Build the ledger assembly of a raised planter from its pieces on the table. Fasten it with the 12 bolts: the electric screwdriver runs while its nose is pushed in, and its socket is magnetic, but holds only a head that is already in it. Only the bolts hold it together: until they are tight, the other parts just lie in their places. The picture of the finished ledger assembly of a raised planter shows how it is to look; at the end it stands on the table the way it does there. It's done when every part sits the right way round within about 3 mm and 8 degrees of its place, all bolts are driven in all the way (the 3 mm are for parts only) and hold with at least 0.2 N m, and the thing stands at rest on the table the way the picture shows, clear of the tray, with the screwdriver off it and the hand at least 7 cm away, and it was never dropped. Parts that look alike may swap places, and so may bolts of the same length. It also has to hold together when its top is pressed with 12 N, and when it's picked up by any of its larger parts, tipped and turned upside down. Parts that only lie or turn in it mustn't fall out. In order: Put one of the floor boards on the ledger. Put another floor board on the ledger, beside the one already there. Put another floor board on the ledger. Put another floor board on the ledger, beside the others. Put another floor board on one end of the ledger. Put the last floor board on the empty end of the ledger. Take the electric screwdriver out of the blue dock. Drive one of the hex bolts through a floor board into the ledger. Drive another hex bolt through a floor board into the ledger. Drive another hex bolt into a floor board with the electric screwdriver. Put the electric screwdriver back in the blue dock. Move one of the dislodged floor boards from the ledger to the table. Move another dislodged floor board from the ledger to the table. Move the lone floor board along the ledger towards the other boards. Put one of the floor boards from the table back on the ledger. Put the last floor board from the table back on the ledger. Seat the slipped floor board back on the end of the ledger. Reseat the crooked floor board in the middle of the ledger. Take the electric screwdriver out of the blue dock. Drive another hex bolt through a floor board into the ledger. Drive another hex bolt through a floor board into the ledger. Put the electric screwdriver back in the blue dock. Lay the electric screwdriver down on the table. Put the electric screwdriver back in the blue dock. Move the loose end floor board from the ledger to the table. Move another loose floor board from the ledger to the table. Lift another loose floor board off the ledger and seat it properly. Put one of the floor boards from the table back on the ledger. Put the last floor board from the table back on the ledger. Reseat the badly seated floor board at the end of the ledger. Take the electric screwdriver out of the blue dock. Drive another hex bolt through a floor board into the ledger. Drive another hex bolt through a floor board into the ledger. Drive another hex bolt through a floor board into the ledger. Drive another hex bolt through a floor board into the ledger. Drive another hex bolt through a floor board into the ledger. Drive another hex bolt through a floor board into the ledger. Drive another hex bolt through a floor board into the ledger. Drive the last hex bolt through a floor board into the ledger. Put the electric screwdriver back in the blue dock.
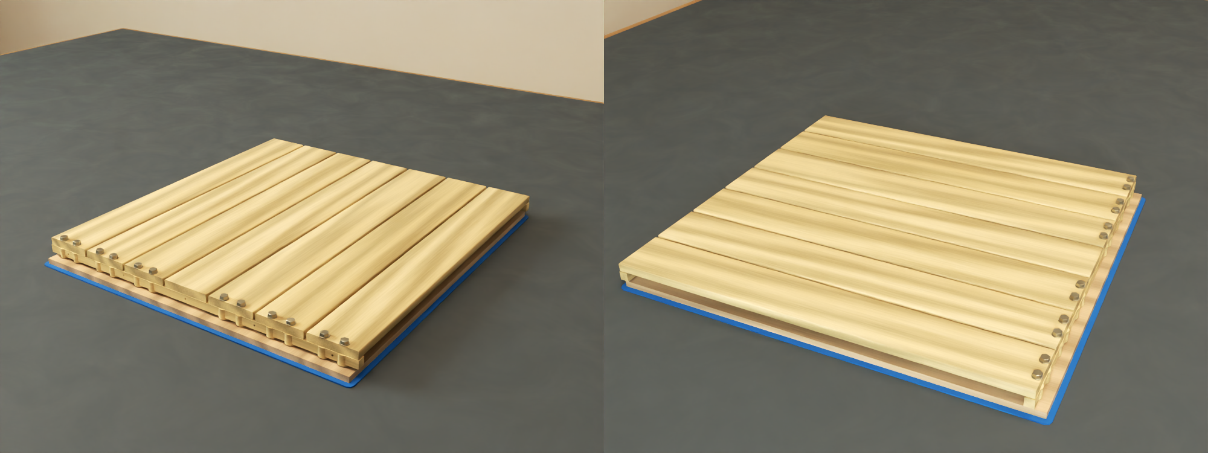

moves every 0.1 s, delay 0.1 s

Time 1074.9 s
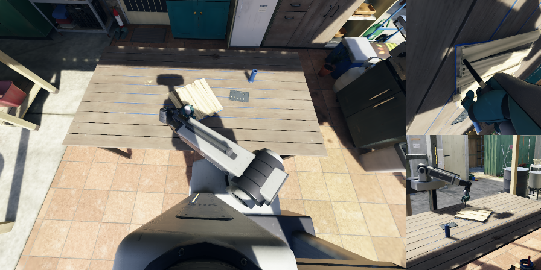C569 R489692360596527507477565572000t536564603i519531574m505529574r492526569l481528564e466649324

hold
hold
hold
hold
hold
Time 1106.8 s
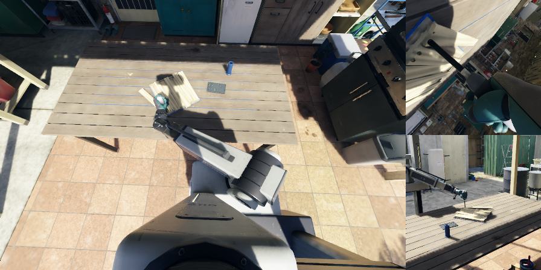C568 R442680394549503587414512549000t535563603i519532574m505528574r492525572l481530573e459660324

Rr499503487l503498477
Rr499503486
Rl503498476
Ri500497489l503497475
Rr500503486
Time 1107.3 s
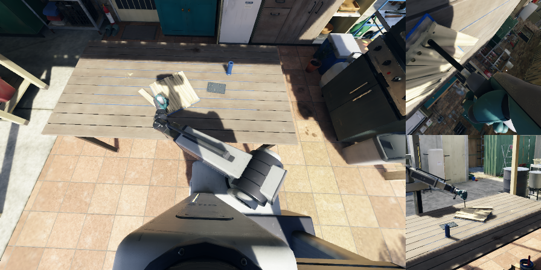C568 R442680394549503587414512549000t536563603i519531574m506529574r492525571l481530572e459660324

Rl503498476
hold
Rr499503485
hold
hold
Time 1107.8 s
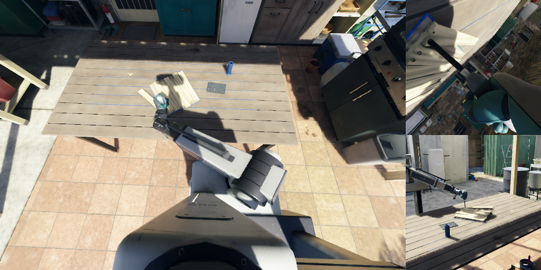C568 R442680394549502587414512549000t536563603i519531573m506529574r492525571l481529572e459660324

Ri501498490l503498476
hold
hold
hold
hold
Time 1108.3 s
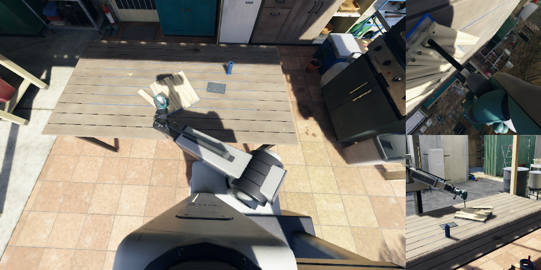C568 R442680394549503587414512549000t536563603i519531573m506529574r492525571l481529572e459660324

hold
Ri500498490
hold
R501500500l502497476
hold
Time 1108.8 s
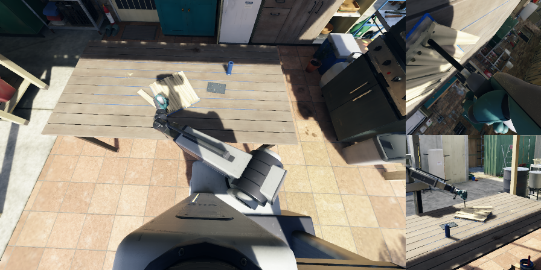C568 R442680394549502587414512549000t536563603i519531573m506529574r492525571l480529572e459660324

hold
hold
Rr500503484l503498476
hold
hold
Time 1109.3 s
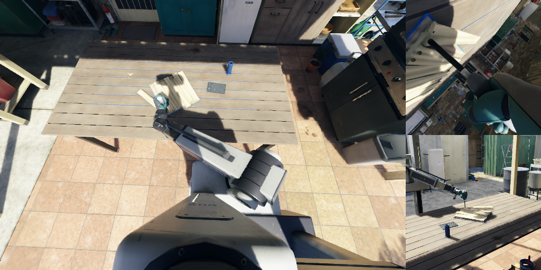C568 R442680394550503587414512549000t536563603i519531573m506529574r492525571l480529572e459660324

Ri501499490
Rl504498476
hold
hold
hold
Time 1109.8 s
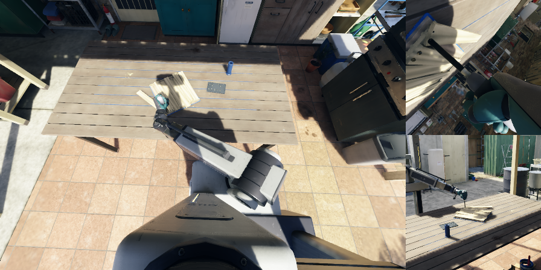C568 R442680394549503587414512549000t536563603i519531573m506529574r492525571l481529572e460660324

hold
Rl503498475
Ri500499491
hold
Rl503498476
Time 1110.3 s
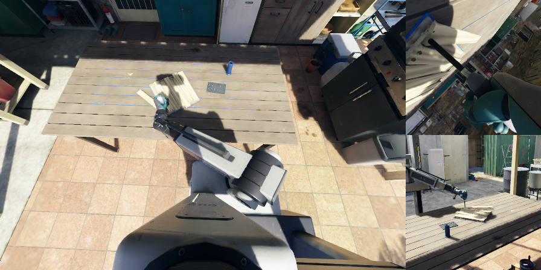C568 R442680394549503587414512549000t536563603i519531573m506529574r492525571l480529572e460660324

Rm500500497
Rl502498476
hold
hold
hold
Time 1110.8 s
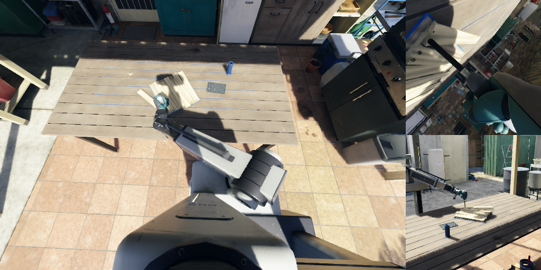C568 R442680394549502587414512549000t536563603i519531573m506529574r492525571l480528572e460660324

hold
hold
hold
R500500499500499500500
Ri501499492
